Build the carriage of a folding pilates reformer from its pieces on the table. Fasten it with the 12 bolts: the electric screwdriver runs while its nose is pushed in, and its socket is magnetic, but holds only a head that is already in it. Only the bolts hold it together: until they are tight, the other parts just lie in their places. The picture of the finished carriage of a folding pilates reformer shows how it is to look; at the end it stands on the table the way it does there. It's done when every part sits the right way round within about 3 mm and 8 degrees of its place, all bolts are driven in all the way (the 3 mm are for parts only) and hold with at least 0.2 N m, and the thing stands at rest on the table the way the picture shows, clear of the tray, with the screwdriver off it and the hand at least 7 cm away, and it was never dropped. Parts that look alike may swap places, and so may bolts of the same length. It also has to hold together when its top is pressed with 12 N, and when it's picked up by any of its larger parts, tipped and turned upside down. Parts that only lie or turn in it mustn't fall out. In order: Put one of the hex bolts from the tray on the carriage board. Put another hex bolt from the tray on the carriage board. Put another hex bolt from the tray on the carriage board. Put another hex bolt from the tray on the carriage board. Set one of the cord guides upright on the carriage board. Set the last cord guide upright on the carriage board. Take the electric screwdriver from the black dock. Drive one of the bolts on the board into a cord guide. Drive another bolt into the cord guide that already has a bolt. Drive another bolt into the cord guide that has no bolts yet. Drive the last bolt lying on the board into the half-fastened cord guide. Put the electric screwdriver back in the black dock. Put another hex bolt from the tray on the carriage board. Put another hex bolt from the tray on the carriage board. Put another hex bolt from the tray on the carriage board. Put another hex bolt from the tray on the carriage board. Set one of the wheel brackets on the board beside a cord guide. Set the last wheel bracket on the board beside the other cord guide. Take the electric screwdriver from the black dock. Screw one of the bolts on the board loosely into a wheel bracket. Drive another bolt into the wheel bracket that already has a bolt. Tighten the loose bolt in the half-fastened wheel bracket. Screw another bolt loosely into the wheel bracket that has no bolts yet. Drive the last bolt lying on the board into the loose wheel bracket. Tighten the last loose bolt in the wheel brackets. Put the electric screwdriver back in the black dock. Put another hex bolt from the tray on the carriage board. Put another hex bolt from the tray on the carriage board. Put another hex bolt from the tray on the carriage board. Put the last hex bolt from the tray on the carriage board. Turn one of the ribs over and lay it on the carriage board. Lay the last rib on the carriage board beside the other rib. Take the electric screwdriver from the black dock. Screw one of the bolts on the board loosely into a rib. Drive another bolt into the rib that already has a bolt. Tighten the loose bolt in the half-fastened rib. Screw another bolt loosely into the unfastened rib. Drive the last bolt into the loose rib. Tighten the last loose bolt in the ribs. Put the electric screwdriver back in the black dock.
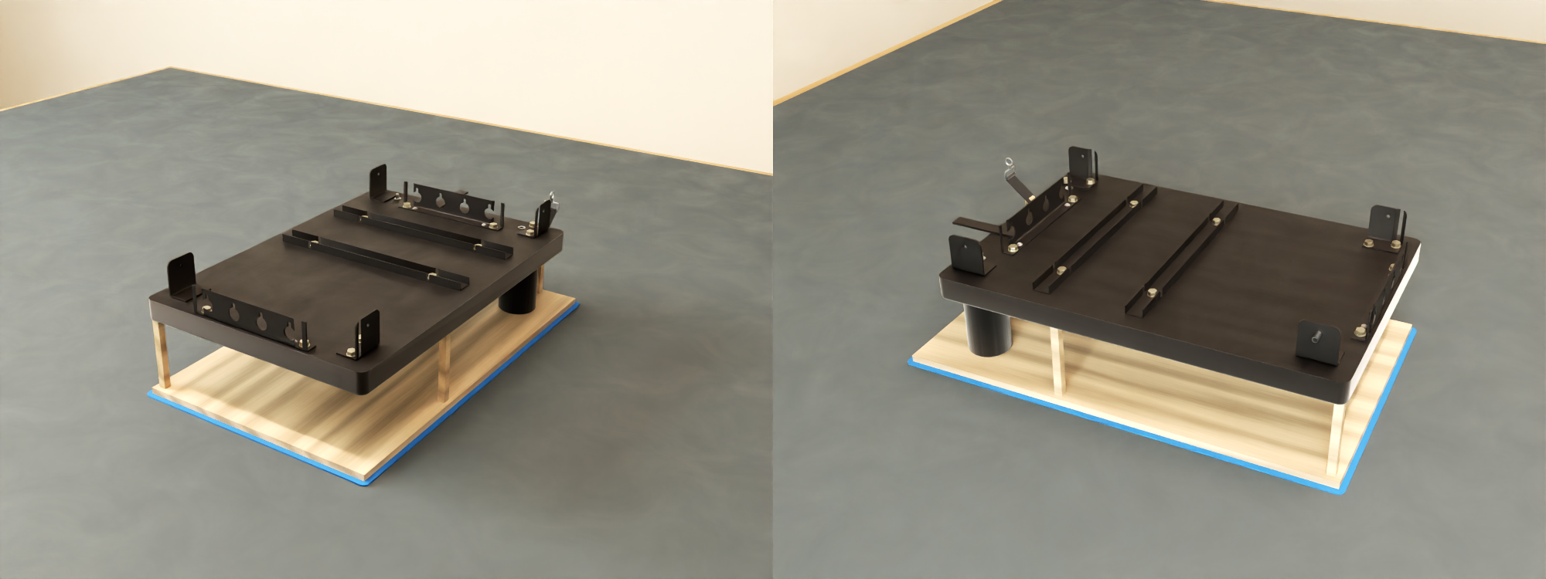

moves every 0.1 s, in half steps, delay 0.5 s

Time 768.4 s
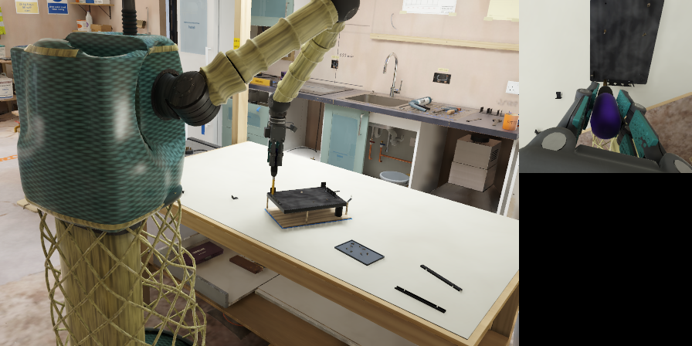C520 R518639679498600499515499401032e557491610

R496500502
R494500502
R494500500
R496500498
R498500496
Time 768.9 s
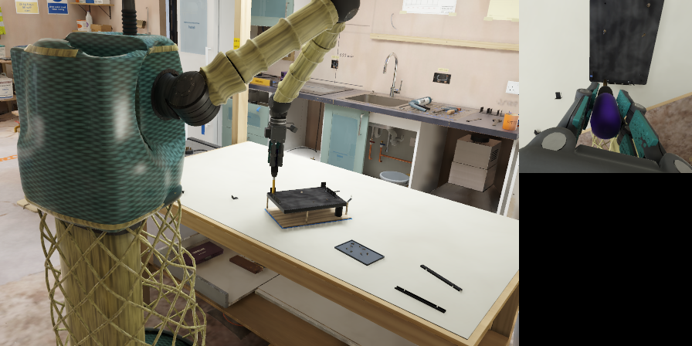C520 R518639679498600498514499401032e557491610

R500500494
R502500496
hold
R504500500
R502500502
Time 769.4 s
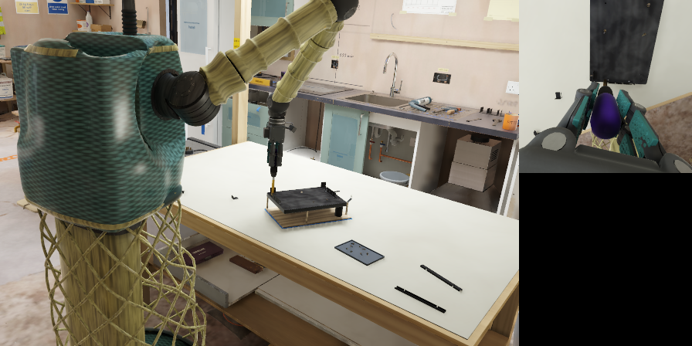C520 R517639678499600499515499401032e557490611

R500500504
R498498504
R496498504
hold
R496500500
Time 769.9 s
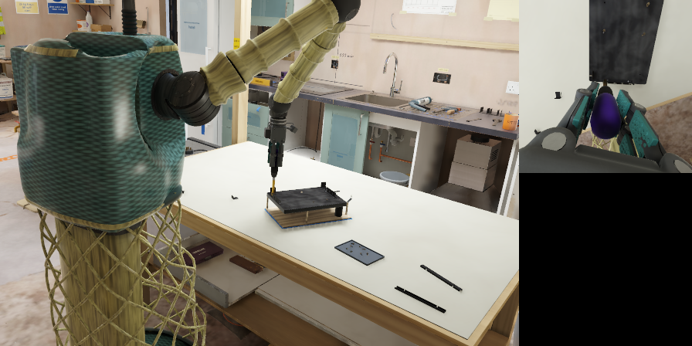C520 R518639678498600499515499401032e558491609

R498500498
R500500498
hold
hold
hold
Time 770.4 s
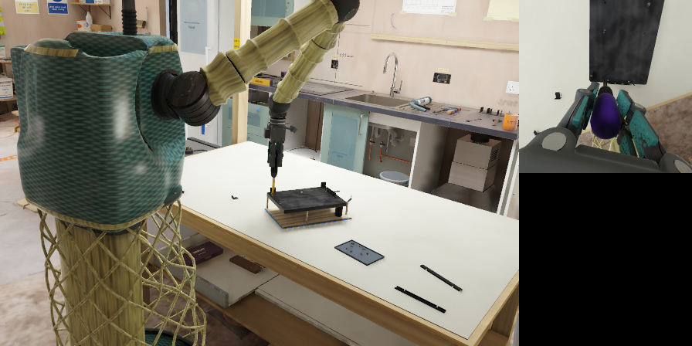C520 R518640679498600498515499401032e557491611

hold
Re542550461
hold
hold
hold
hold
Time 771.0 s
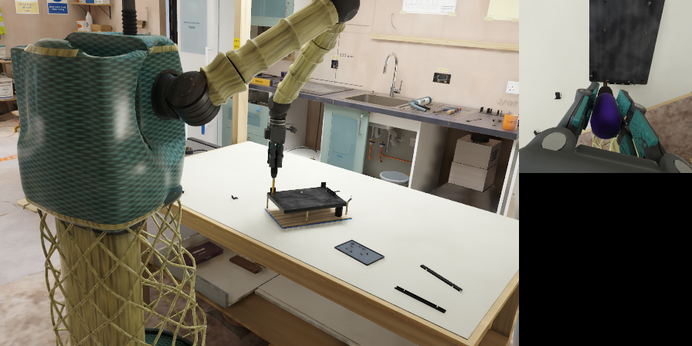C520 R518640678498600499515499401032e557491610

hold
hold
hold
hold
hold
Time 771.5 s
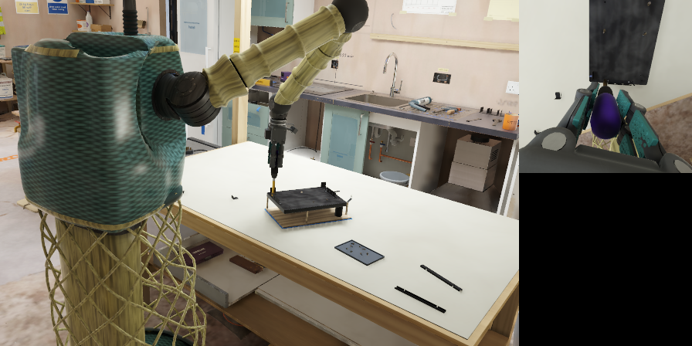C520 R518640678498600499514499401032e563498606

hold
hold
hold
hold
hold
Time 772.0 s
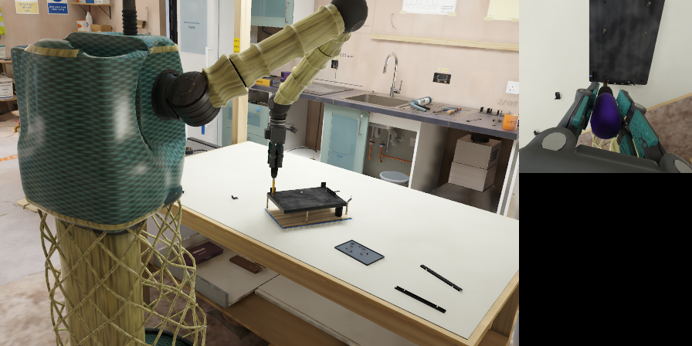C520 R518640678498600499514499401032e563498606

hold
hold
hold
hold
hold
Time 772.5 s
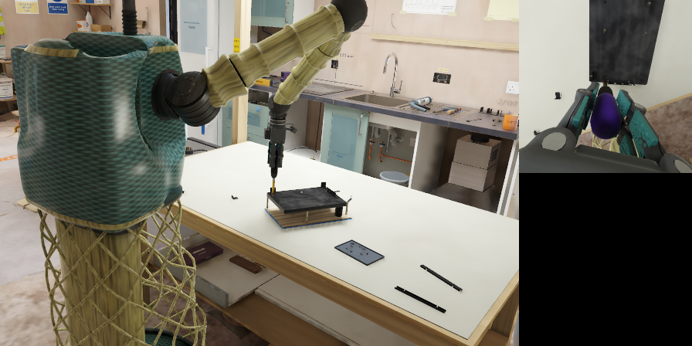C520 R518640678498600499515499401032e563498606

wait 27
R498500500
R498508500
R498514500
R498516500
hold
R500508500
hold
hold
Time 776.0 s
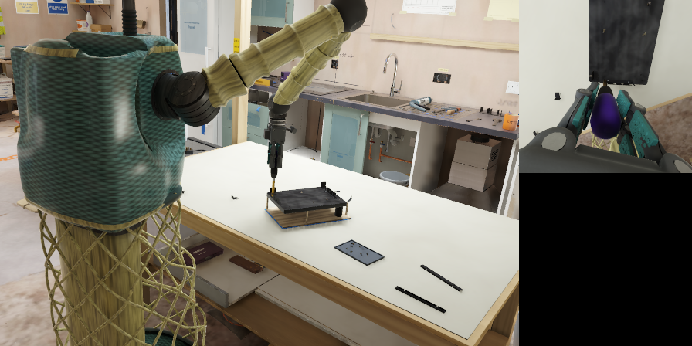C520 R518641678499600499515499401032e562498607

hold
hold
hold
hold
hold
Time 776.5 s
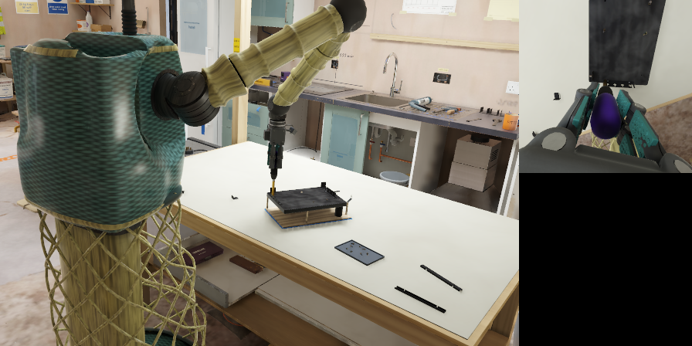C520 R518641678498600499515499401032e563498607

R498508500
hold
hold
hold
hold
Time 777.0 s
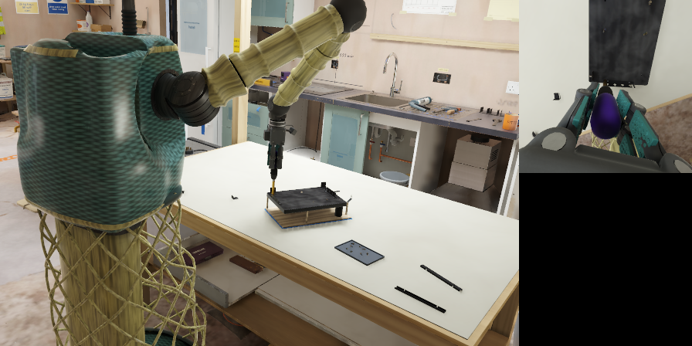C520 R518642678499600499515499401032e563498607

R500508500
hold
hold
hold
hold
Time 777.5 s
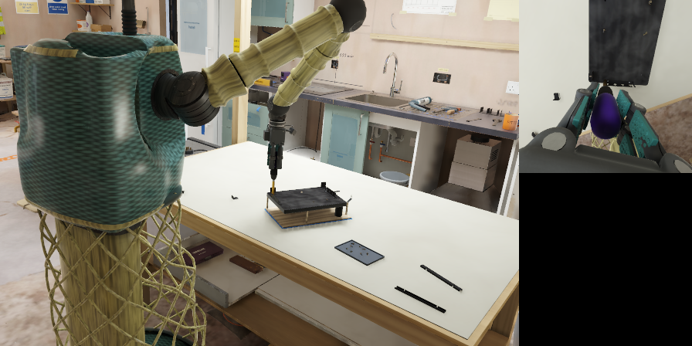C520 R518642678499600499515499401032e562498608

hold
R498508500
hold
hold
hold
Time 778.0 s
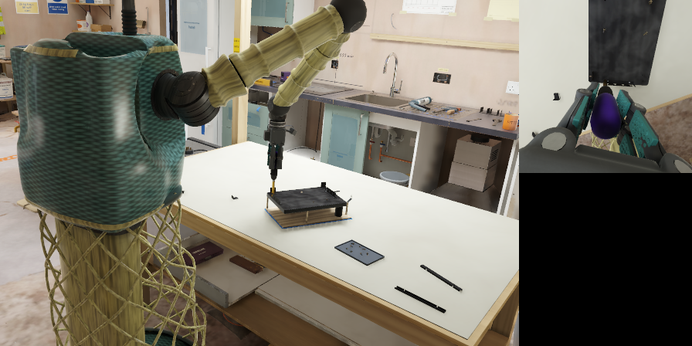C520 R518642678498600499515499401032e563498607

hold
hold
hold
R500508500
hold
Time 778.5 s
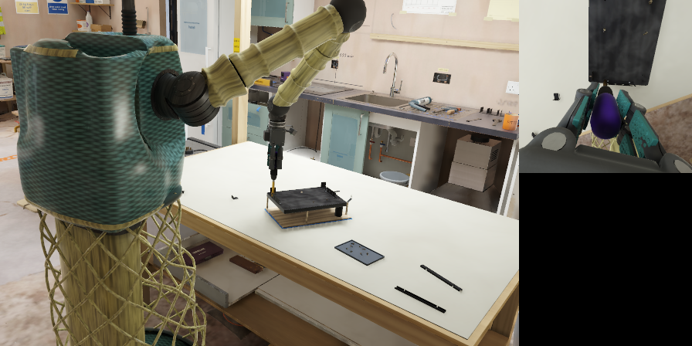C520 R518642678499600499515499401032e563498608

hold
hold
hold
hold
Re518526488
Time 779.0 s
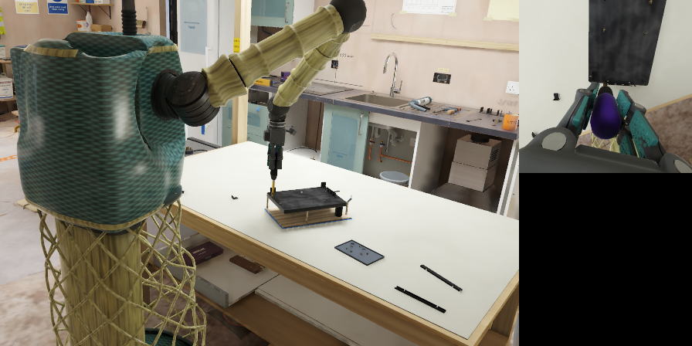C520 R518642678498600499515499401032e563499607

hold
hold
hold
hold
hold
hold
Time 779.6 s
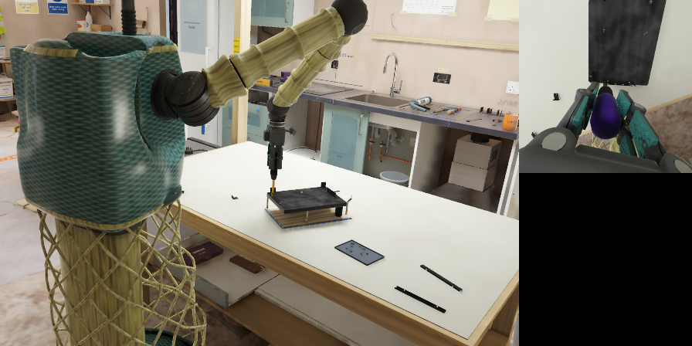C520 R518642678499600498515499401032e565501606

hold
hold
R498508500
hold
hold
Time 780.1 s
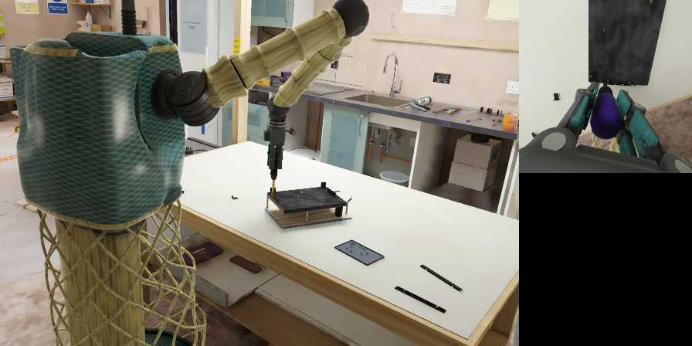C520 R518642678498600498515499401032e565501606

hold
hold
hold
hold
hold
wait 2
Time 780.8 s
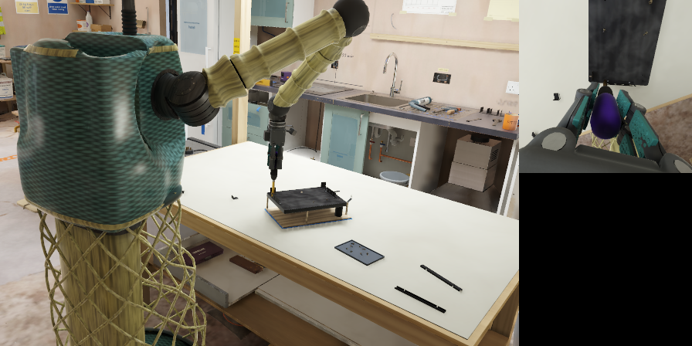C520 R518642678499600499515499401032e565501606

R498506500
R498500500
R498494500
R500488498
R504482500
R514476500498508500500
R530478502496516500500
R550484503496526500500
R572490503494536498500
R586494503490544498500
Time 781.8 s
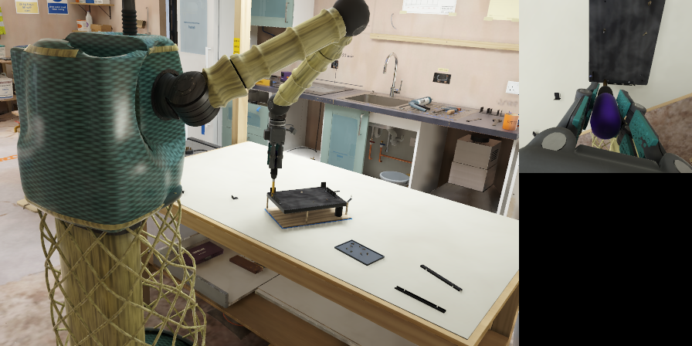C520 R518640678498600499515499401032e565500603

R592496505490546500500
R592498505490546500500
R594498503490544500500
R594498503490542500500
R594498501490542502500
